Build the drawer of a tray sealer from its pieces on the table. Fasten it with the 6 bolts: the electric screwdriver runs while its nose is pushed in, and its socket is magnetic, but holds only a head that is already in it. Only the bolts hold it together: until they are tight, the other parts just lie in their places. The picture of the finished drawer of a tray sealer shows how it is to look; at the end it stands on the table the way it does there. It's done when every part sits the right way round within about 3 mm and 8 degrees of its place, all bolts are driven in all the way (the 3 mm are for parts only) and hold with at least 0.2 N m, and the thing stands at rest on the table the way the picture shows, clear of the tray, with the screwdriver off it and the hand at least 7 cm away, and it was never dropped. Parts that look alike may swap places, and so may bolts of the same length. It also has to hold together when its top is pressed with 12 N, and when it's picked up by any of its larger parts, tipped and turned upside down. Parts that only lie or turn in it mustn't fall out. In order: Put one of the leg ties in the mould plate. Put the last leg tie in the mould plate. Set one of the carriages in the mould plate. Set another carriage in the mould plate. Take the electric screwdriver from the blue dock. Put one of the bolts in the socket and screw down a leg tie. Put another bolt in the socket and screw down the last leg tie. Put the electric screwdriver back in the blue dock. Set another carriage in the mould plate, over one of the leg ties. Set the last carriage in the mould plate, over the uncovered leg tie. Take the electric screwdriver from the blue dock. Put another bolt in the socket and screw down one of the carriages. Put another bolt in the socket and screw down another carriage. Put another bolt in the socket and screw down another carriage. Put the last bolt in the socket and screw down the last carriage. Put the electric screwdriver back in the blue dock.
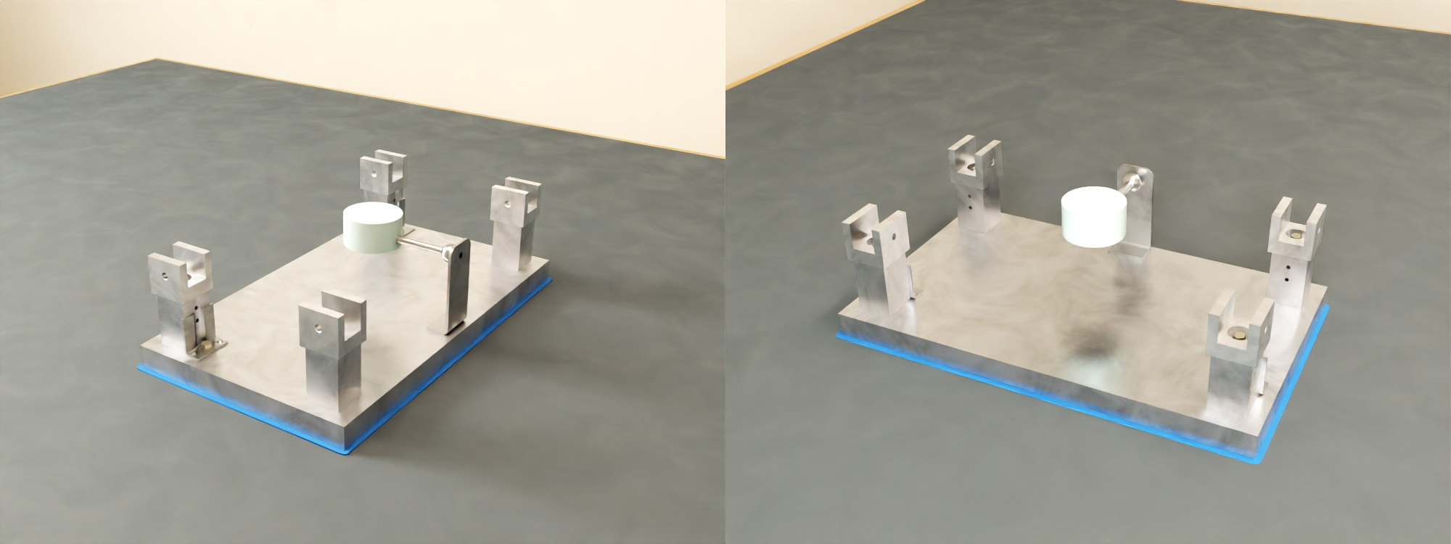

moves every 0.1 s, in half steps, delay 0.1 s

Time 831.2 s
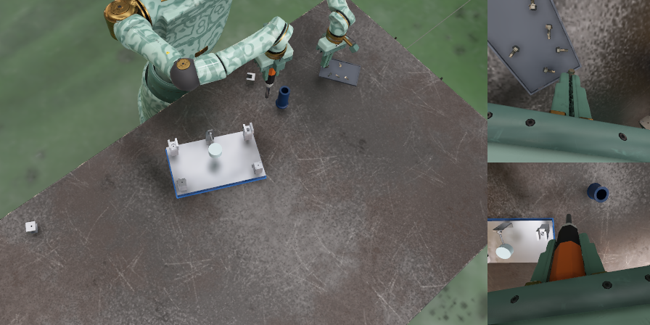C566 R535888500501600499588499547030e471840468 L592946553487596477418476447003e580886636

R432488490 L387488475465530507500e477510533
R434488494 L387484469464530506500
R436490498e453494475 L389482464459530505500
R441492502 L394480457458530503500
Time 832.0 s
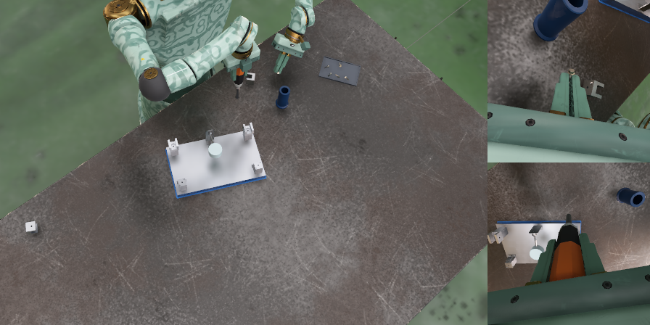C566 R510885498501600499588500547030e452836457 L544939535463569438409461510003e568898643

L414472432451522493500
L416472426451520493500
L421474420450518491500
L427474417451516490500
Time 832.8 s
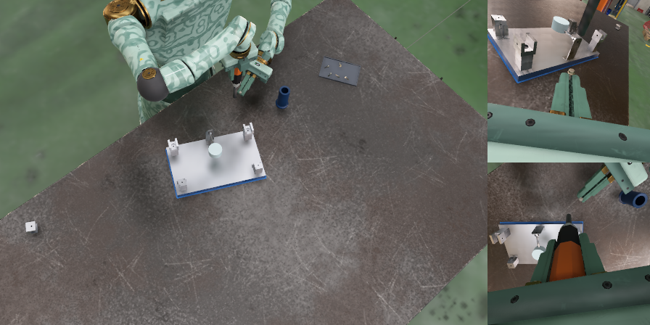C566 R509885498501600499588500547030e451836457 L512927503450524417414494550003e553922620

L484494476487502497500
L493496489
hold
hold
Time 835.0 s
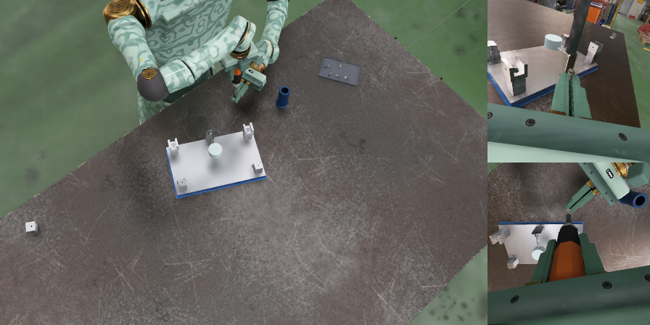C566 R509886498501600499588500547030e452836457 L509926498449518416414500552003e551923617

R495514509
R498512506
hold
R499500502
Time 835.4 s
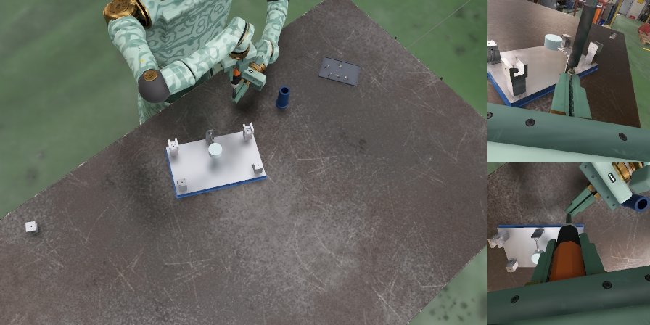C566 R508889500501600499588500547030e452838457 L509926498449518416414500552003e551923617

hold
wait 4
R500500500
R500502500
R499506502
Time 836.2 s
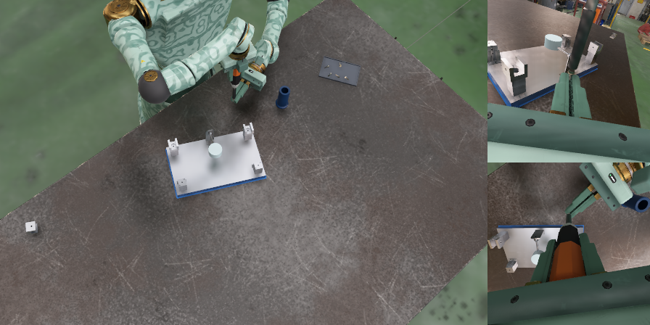C566 R508889500501600499588500547030e452838457 L509926498449518416414500552003e551923617

R499508502
R499510502
R500512500
R500512500 L500494500497500500500
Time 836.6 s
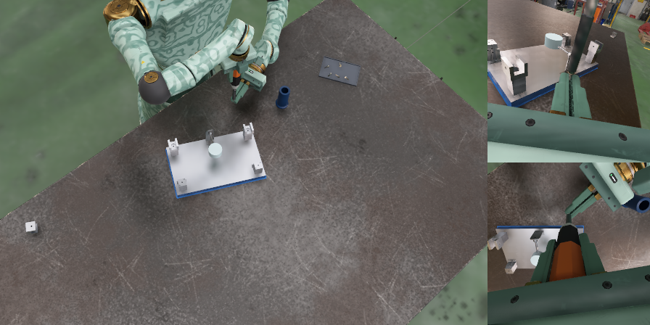C566 R509891500501600499588500547030e452839457 L509927498449519416414500552003e551923617

R500510500
L499494502
hold
hold
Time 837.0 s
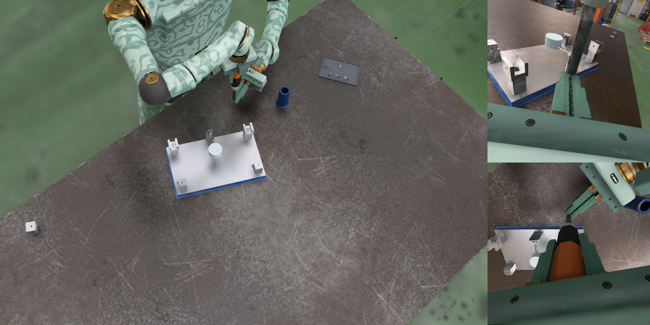C566 R509892500501600499588500547030e452840456 L509927498449519416415501552002e551923617

hold
R499498502
R500494503
R500494503
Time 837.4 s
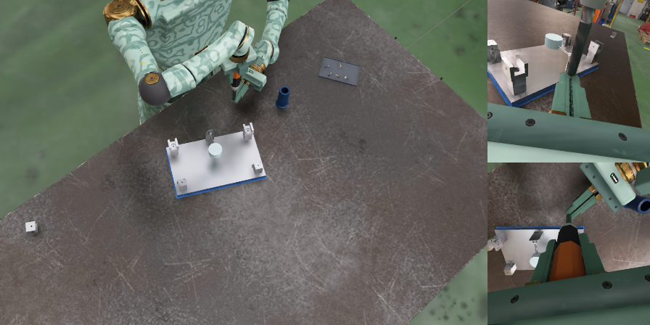C566 R509892500500600499588500547030e452840456 L509927498449518416414501552002e551923617

hold
hold
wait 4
R500498500
hold
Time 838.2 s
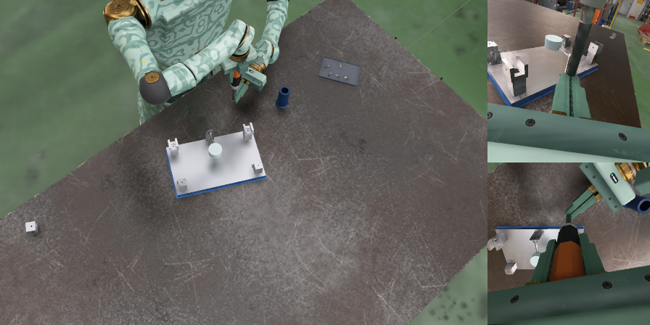C566 R509892500500600499588500547030e453839457 L509926498449518416414501552002e551923617

L499500502500500500514
L499500502500500500511
hold
hold
hold
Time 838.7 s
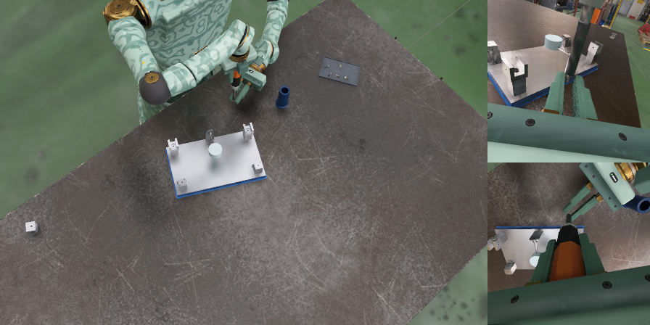C566 R509892500501600499588500547030e453840457 L509926499449518416414501552013e551923617

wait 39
R499494502
R497488500e500500500
R494482495 L502500504
R487480484 L507502511
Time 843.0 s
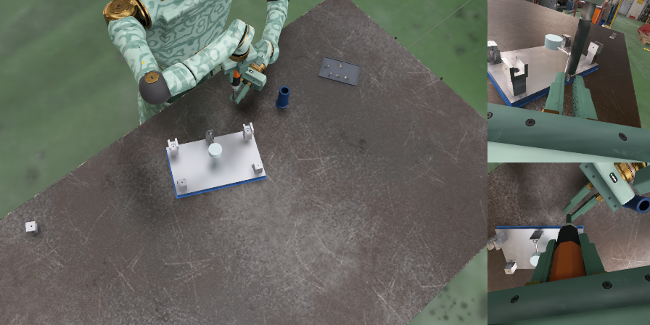C566 R509891500501600499588500547030e452840457 L509926499449518416414501552013e551923617

R478482468 L516504524504500501500
R466488450 L526504538510498503500
R455494433 L539510549522496505500
R444502421e416522476 L554520557535492509500
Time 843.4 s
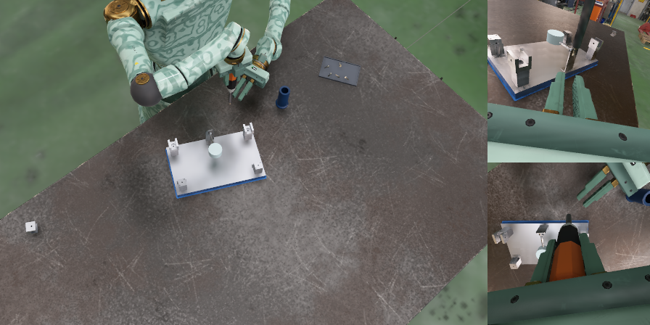C566 R504888493501600499588500547030e445839454 L512927503450520416414498551013e554921622

R441508418 L567524563545488512500
R445512419 L576524568554484514500
R448512419 L583524566558480512500
R445510416 L586524563559476511500
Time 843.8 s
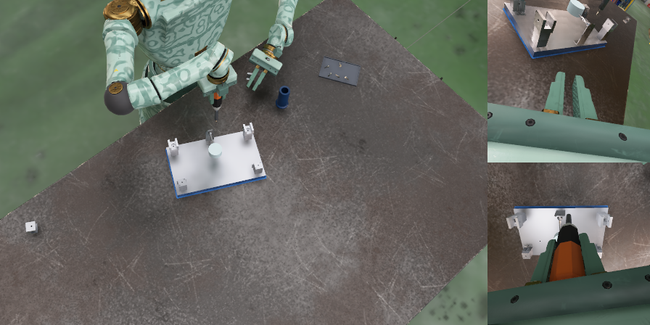C566 R492890476501600499588499547030e427844450 L526933517454542422411476540013e561911633

R442510414e425528499 L590526558560472509500
R442512414 L594526553559470508500
R443514412 L599524550556468505500
R443514412 L605520547553466503500
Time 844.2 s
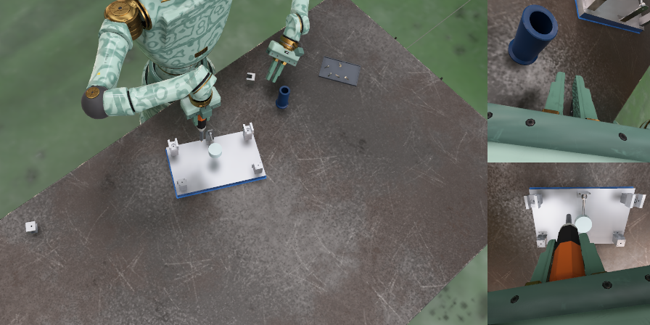C566 R481893458501600499588500547030e411850450 L545939530463569438409459507013e571901637

R445522419 L607522544550462500500
R452526427 L611520542549462497500
R460526442 L612518538548460496500
R471524460 L609516532545460494500
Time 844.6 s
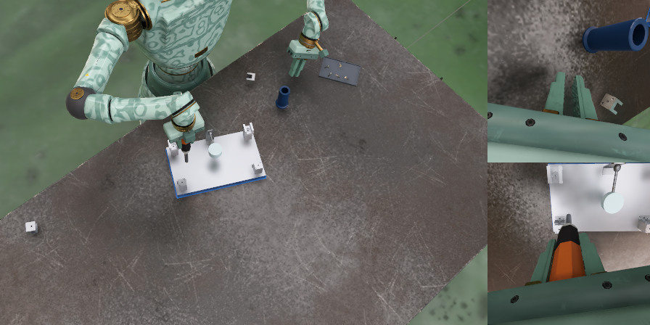C566 R469897440501600499588500547030e400854452 L568944540476588459413462469013e577893635

R485520477 L606514527542460491500
R495516490 L606512524540460487500
R498510499 L601512523536462486500
L591514520530466486500
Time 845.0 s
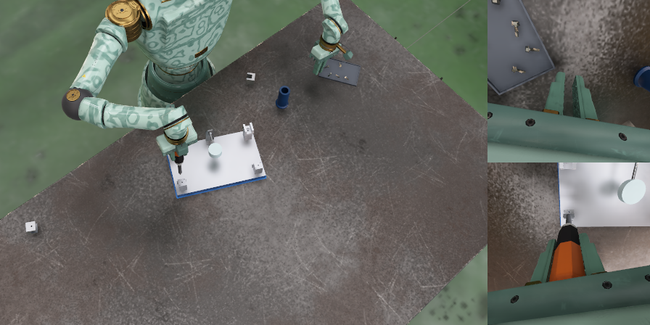C566 R465902434500600499588500547030e397857453 L591947546490598483426481436013e582890627

L571512516523474488500
L548508509516482490500
L526504504510490495500
L510500501
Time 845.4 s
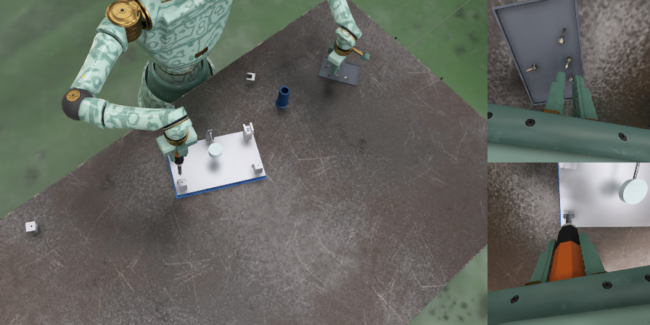C566 R465903434500600499588500547030e397857453 L606949550499600499440499420013e585889620

hold
L500500500500500497500
L500500500
hold
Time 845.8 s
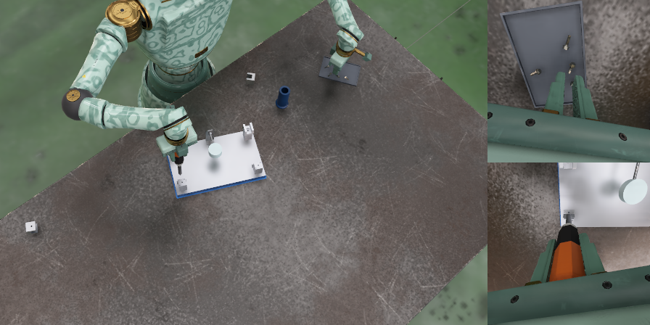C566 R465903434500600499588500547030e397857453 L608950550500600501441501419013e585888618

hold
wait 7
R500502500
R500506497
R501514496
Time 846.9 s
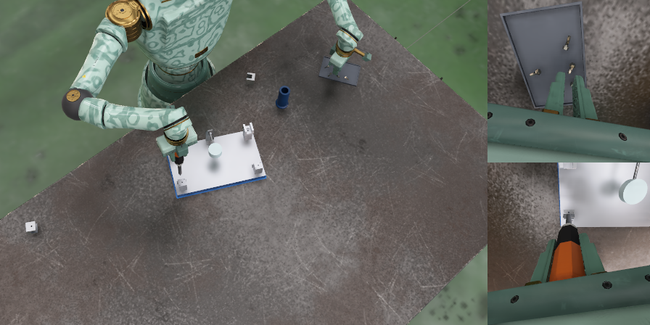C566 R465903434500600499588500547030e397857453 L608950550501600501441501419013e585889618

R502522494 L499498502
R501528496
R498530499
R500522500
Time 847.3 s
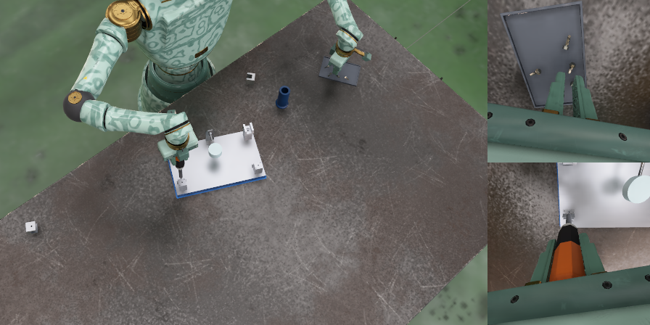C566 R466908433500600499588500547030e397860453 L608950550501600501441501419013e585888618

R502514501
R502506501
R499504502
R499500502
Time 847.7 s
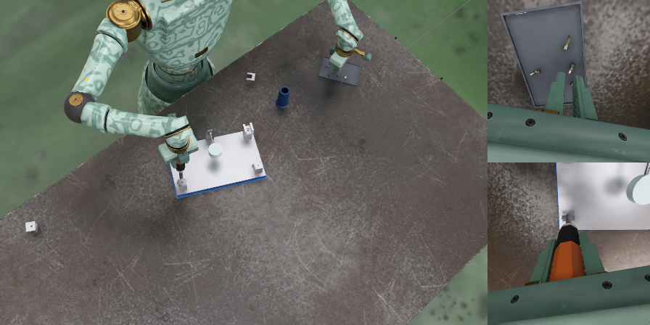C566 R466913433500600499588500547030e397861453 L608950550501600501441501419013e585888618

hold
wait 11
R497498500
R497500500
R499502502
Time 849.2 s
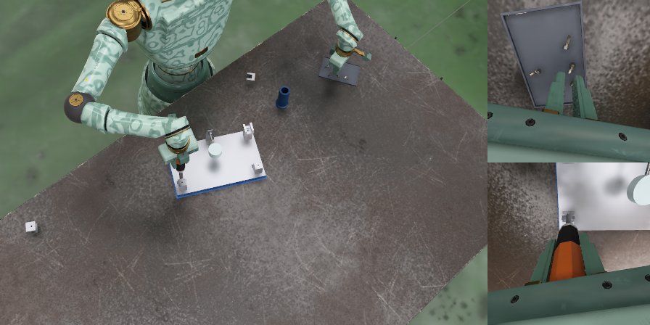C566 R466913433500600499588500547030e397862453 L608950550501600501441501419013e585888618

R499504502
R500504500
R500504500
R500504503
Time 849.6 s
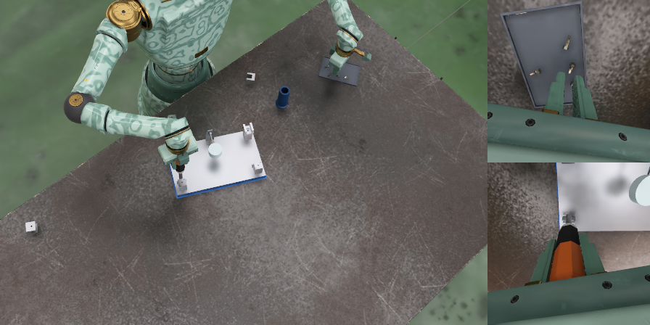C566 R466915433500600499588500547030e397862453 L608950550501600501441501419013e585888618

R500506503
R499508502
R497508500
R499496502
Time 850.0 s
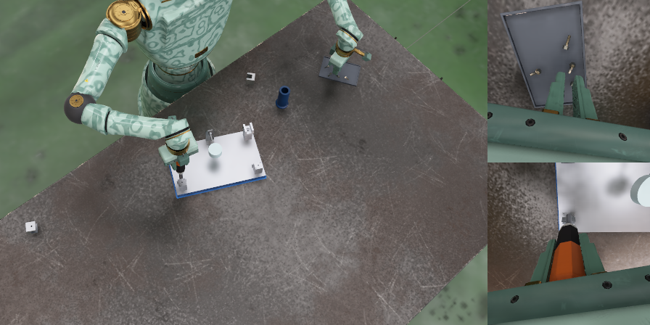C566 R466916433500600499588500547030e397863453 L608949550501600501441501419013e585888618

hold
hold
hold
hold
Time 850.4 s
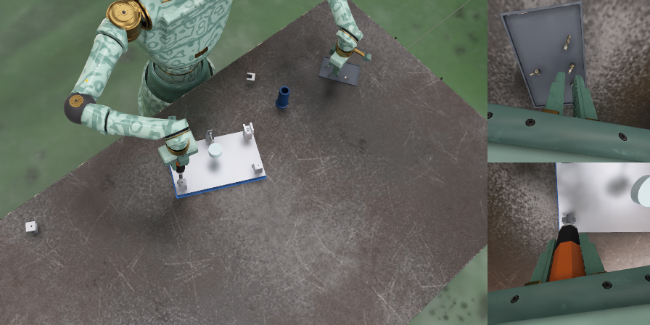C566 R466916433500600499588500547030e397863453 L608950550500600501441501419013e585889618

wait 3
R499502502
R500508500
R500512500
R500512500
R499508502
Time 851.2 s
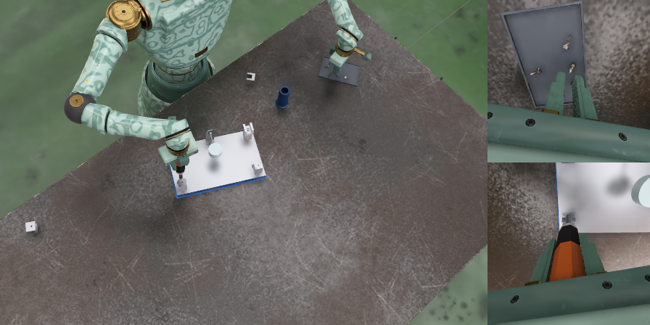C566 R466917433500600499588500547030e397863453 L608949550501600501441501419013e585888618

hold
R499508502
R500510500
R500510500
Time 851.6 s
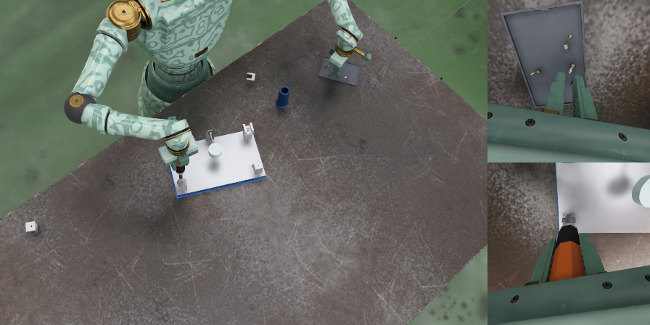C566 R466917433500600499588500547030e397863453 L608950550501600501441501419013e585889618

hold
R499510502
hold
hold
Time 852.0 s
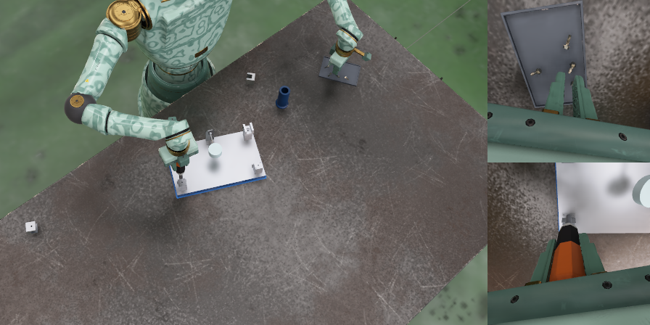C566 R466918433500600499588500547030e397863453 L608949550501600501441501419013e585888618

R499510502
hold
R499510502
R500510500
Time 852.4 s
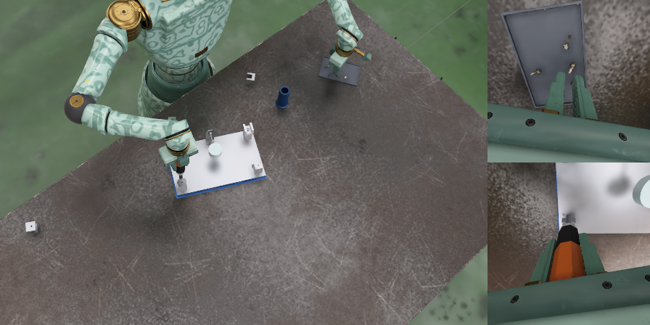C566 R466918433500600499588500547030e397864453 L608949550501600501441501419013e585888618

hold
R499510502
R499510502
hold
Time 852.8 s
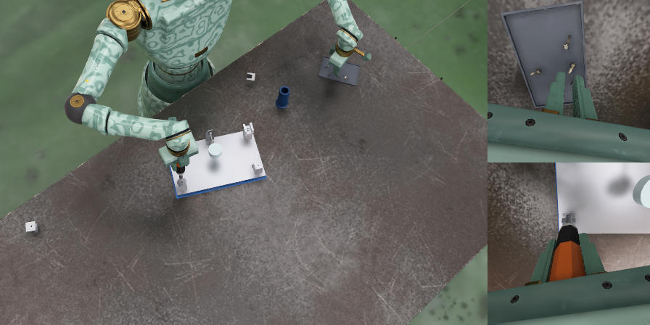C566 R466918433500600499588500547030e397864453 L608949550501600501441501419013e585888618

R500510500
R500512500
hold
hold
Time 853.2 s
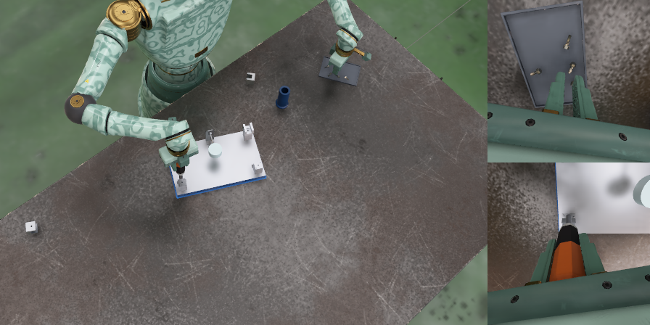C566 R466918433500600499588501547030e397864453 L608949550501600501441501419013e585888618

hold
hold
R499510502
hold
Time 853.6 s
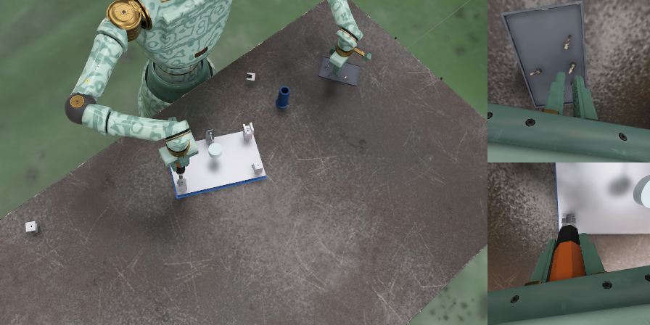C566 R466918433500600499588501547030e397864453 L608949550501600501441501419013e585888618

R499510502
R500512500
hold
hold
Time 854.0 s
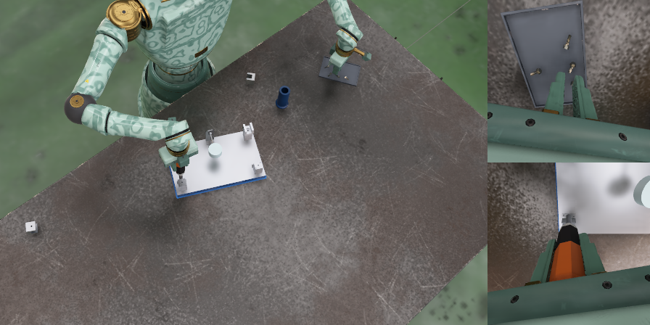C566 R466919433500600499588500547030e397864453 L608949550501600501441501419013e585888618

R499512502
hold
hold
hold
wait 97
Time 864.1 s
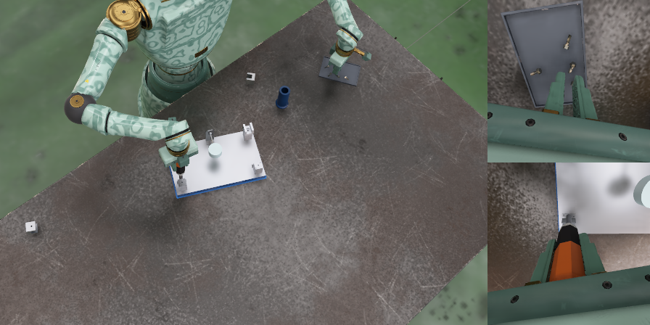C566 R466919433500600499588500547030e397864453 L608949550501600501441501419013e585888618

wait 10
R500510500 L500500503503508500500
R500508500 L504498508507518501500
R499500502 L506498518512534502500
R499488502 L509498526517552504500
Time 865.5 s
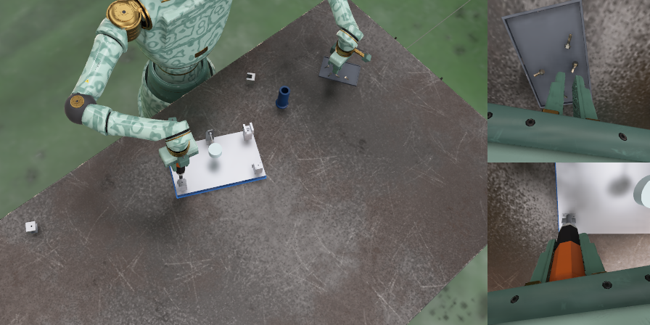C566 R466918433500600499588500547030e397864453 L608949552500600504434503425013e585888618

R497474503 L510498535525568508500
R497458503 L512496539528580511500
R500446503 L513494540528578513500
R503448500 L513494537527570515500
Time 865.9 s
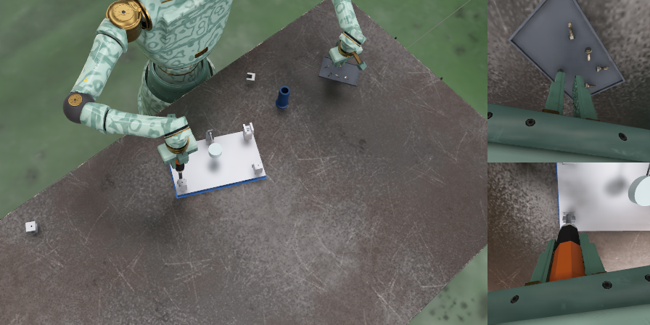C566 R465912433500600499588500547030e397862453 L611949559501598522405508470013e588882615

R504456498 L508496528520554514500
R502468501 L504498517512536510500e506480490
R500480503 L502498510506518505500
hold
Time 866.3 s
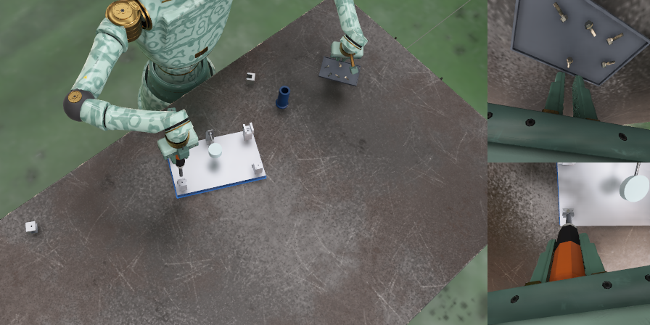C566 R466904433500600499588500547030e398858452 L613948564502594533400501505013e590877613

L499500502
hold
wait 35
L502502501500502500500
L504508501
